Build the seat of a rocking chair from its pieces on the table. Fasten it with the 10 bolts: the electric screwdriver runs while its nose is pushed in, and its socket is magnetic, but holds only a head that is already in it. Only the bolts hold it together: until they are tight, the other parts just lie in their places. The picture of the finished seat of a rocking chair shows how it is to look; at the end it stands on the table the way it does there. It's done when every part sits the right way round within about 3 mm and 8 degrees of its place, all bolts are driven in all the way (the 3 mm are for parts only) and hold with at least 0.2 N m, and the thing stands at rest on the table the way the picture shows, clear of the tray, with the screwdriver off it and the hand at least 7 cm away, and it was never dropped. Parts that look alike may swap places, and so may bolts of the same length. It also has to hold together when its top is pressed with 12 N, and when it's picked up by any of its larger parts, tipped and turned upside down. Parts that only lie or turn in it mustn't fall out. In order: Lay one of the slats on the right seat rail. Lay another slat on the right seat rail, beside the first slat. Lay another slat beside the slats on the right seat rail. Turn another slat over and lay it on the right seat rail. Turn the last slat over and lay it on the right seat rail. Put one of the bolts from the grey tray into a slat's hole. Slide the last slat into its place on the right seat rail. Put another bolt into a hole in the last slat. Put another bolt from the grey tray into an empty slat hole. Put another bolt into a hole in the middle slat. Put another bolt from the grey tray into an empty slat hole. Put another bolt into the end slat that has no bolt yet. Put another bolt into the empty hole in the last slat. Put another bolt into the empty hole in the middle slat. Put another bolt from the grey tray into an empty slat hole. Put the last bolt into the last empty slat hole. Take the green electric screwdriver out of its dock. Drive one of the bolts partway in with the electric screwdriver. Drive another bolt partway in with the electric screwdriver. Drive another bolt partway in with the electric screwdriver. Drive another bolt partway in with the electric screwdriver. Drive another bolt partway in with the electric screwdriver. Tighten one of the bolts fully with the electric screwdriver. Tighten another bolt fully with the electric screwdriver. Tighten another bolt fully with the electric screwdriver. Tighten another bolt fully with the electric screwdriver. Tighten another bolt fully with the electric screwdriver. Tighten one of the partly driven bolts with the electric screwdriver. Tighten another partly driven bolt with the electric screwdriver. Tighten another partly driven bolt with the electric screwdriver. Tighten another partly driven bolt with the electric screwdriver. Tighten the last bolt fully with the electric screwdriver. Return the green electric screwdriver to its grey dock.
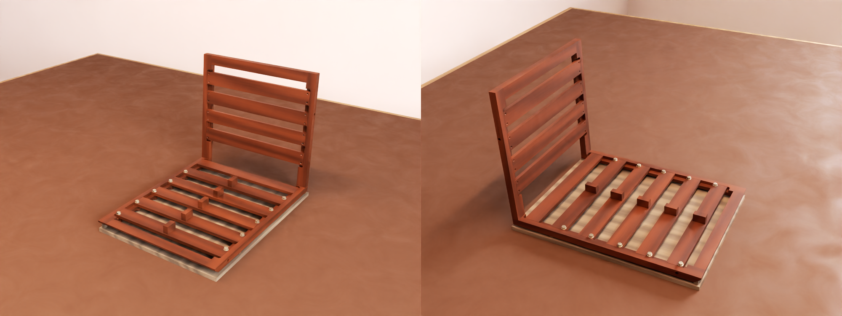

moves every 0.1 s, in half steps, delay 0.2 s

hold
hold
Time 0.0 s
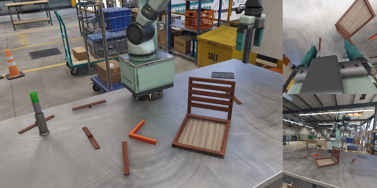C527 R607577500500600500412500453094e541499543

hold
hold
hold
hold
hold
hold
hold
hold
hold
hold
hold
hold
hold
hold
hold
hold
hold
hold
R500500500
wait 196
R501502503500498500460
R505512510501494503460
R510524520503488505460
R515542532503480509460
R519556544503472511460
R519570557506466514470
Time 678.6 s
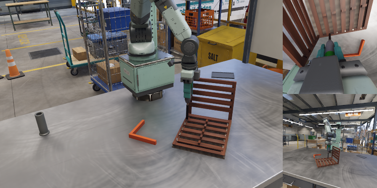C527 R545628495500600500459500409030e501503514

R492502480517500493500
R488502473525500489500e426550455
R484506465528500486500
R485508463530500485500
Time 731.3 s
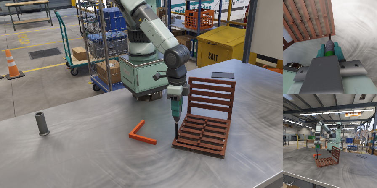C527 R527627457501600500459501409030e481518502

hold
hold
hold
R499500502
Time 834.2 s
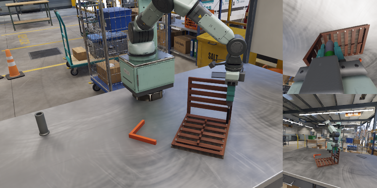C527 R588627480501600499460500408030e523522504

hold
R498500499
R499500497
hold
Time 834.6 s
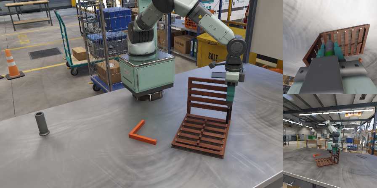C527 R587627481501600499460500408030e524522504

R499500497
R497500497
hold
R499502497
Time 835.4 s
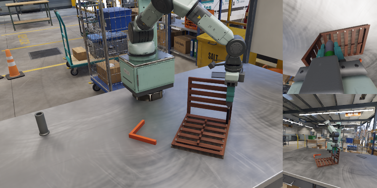C527 R587627480502600500460501408030e523522504

hold
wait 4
R498502499
R498500499
hold
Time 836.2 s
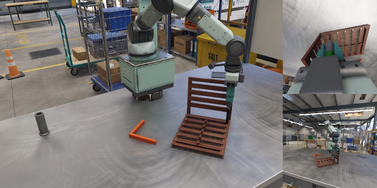C527 R587627480502600500460501408030e523522504

hold
hold
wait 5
R498500499
R498498499
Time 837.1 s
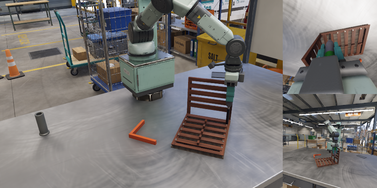C527 R587627480502600500460501408030e523522504

R498496499
R499494497
R503492499
R502492501
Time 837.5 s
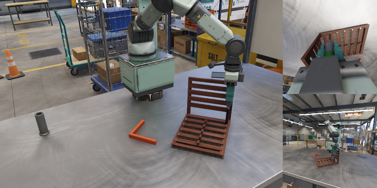C527 R587627480501600499460500408030e523522504

R499494497
R497496495
R497498491
R495498488
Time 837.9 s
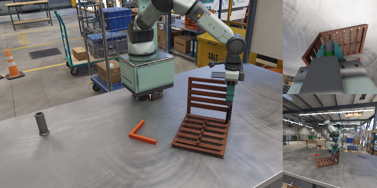C527 R587625479501600499460500408030e523521504

R495498488
R497498491
hold
hold
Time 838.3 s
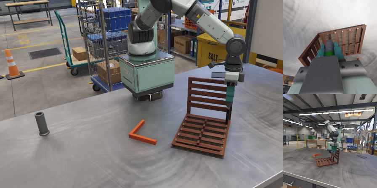C527 R586625477501600499460500408030e522522504

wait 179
R503498503
R506500506
R505500510
R505500510
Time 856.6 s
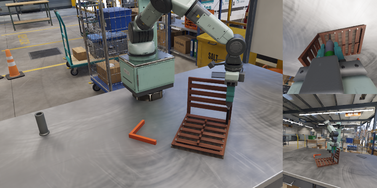C527 R586625477501600499460500408030e522522504

R505498510
R503500509
R504500508
R503502505
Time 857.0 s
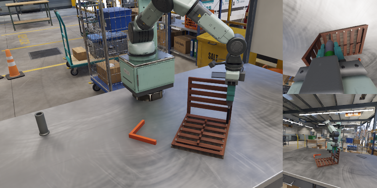C527 R587626479501600499460500408030e523522504

R499502502
R498502499
R500502500
R500502500
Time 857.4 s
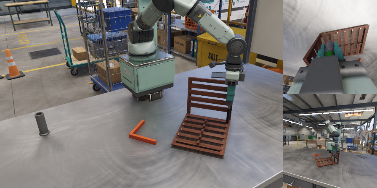C527 R587626480501600499460500408030e523522505

R500502500
hold
R500500500
hold
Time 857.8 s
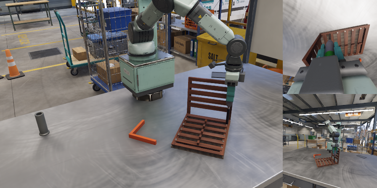C527 R587627480501600499460500408030e524522504

hold
hold
hold
hold
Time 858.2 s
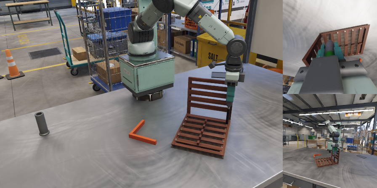C527 R587627480501600499460500408030e524522504

hold
hold
hold
hold
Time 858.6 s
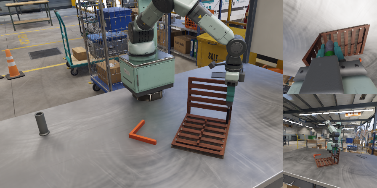C527 R587627480501600499460500408030e524522504

hold
hold
hold
hold
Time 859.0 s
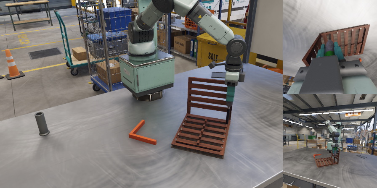C527 R587627480501600499460500408030e524522504

hold
hold
hold
hold
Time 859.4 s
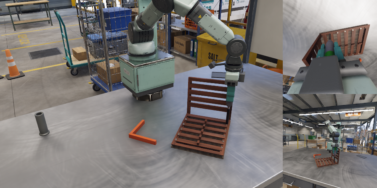C527 R587627480501600499460500408030e524522504

hold
hold
hold
hold
hold
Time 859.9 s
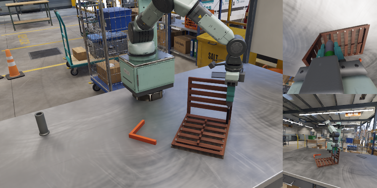C527 R587627480501600499460500408030e524522504

hold
hold
hold
hold
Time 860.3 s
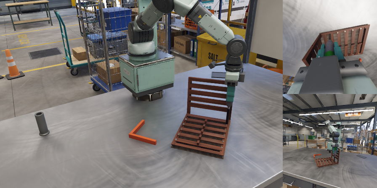C527 R587627480501600499460500408030e524522504

hold
hold
hold
hold
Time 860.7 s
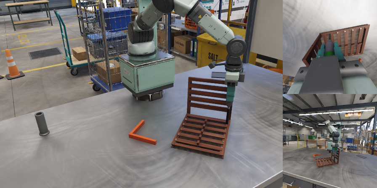C527 R587627480501600499460500408030e524522504

hold
hold
hold
hold
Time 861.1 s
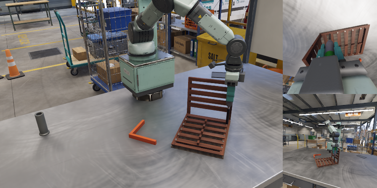C527 R587627480501600499460500408030e524522504

hold
hold
hold
hold
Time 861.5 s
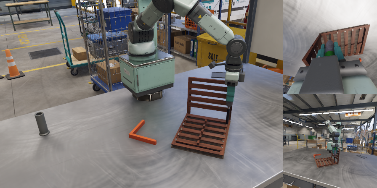C527 R587627480501600499460500408030e524522504

hold
hold
hold
hold
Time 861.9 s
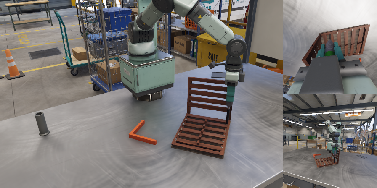C527 R587627480501600499460500408030e524522504

hold
hold
hold
R498500499
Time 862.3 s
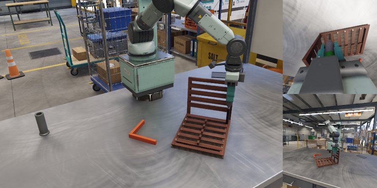C527 R587627480501600499460500408030e524522504

R499500497
R497500497
hold
hold
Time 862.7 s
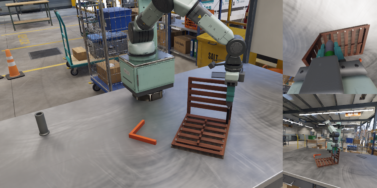C527 R587627480502600500460500408030e523522504

R499500497
hold
R499500497
hold
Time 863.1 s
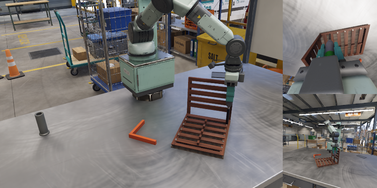C527 R587627480502600500460501408030e523522504

hold
hold
hold
hold
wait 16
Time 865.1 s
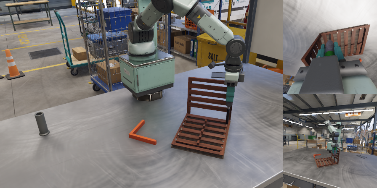C527 R587627480502600500460501408030e523522504

hold
hold
hold
hold
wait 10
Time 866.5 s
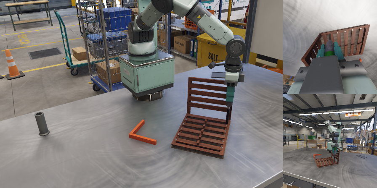C527 R587627480502600500460501408030e523522504

R500502500
hold
hold
hold
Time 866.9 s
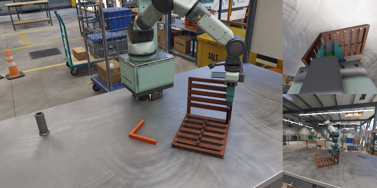C527 R587627480502600500460501408030e523522504

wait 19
R499500497
hold
hold
R500498500
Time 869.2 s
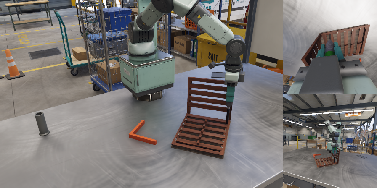C527 R587627480502600500460501408030e523522504

hold
R500500500
hold
hold
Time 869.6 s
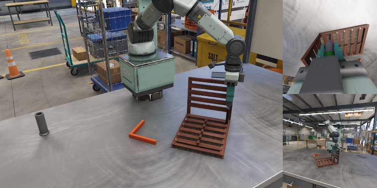C527 R587627480501600499460500408030e523522504

hold
hold
hold
R502502501
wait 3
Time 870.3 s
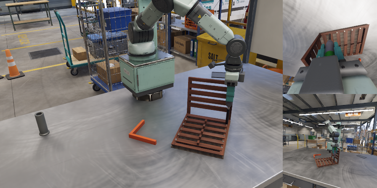C527 R587627480501600499460500408030e523522504

R500502500
hold
hold
hold
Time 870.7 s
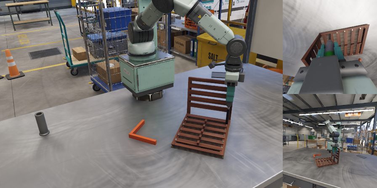C527 R587627480501600499460500408030e523522504

hold
hold
hold
hold
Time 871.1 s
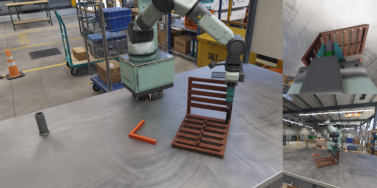C527 R587627480501600499460500408030e523522504

hold
hold
hold
hold
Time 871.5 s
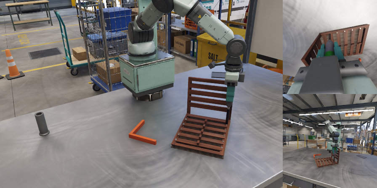C527 R587627480501600499460500408030e523522504

hold
hold
hold
hold
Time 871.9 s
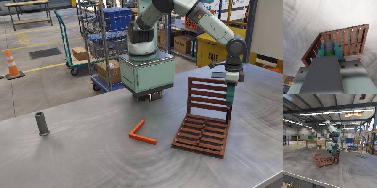C527 R587627480501600499460500408030e523522504

hold
hold
hold
hold
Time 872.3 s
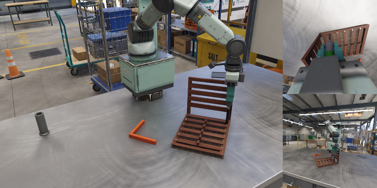C527 R587627480501600499460500408030e523522504

hold
hold
hold
hold
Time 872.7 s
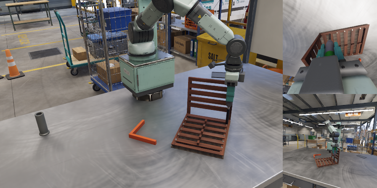C527 R587627480501600499460500408030e523522504

hold
hold
hold
hold
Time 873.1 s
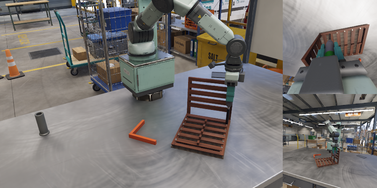C527 R587627480501600499460500408030e523522504

hold
hold
hold
hold
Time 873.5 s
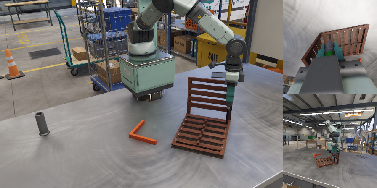C527 R587627480501600499460500408030e523522504

hold
hold
hold
hold
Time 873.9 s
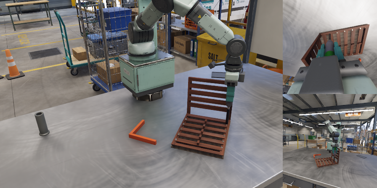C527 R587627480501600499460500408030e523522504

hold
hold
hold
hold
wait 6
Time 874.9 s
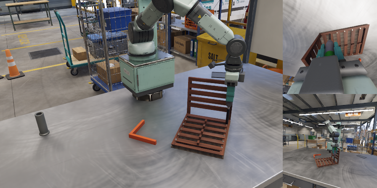C527 R587627480501600499460500408030e523522504

hold
hold
hold
hold
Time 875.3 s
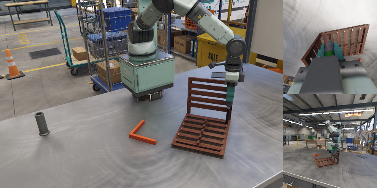C527 R587627480501600499460500408030e523522504

hold
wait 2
R500500500
R500498500
R500496500
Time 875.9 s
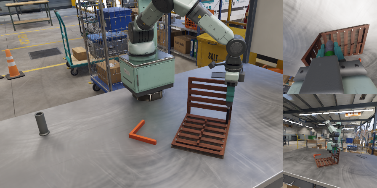C527 R587627480501600499460500408030e523522504

R500492500
R500492500
R500492500
R501494498
R497498495
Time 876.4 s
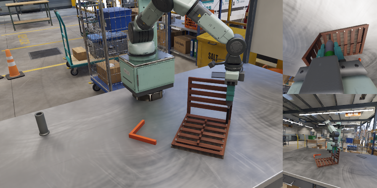C527 R587626480501600499460500408030e523521505

R494500492
R494498487
R495498488
R497498491
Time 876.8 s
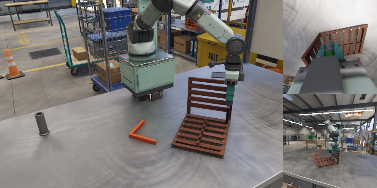C527 R586626479501600499460500409030e523521504

R497498495
hold
hold
hold
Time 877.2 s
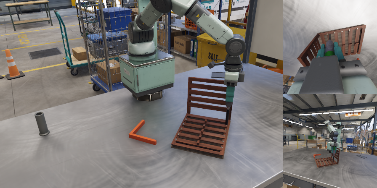C527 R585625477501600499460500408030e522522504

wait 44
R498496506
R497494510
R498496512
R498500512
R499500510e496500499
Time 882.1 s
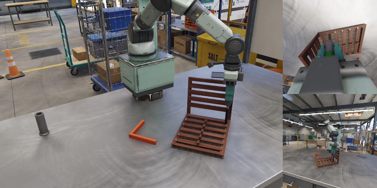C527 R585625478501600499460500408030e522521504

R499498510
R499498510
R499500510
R499500510
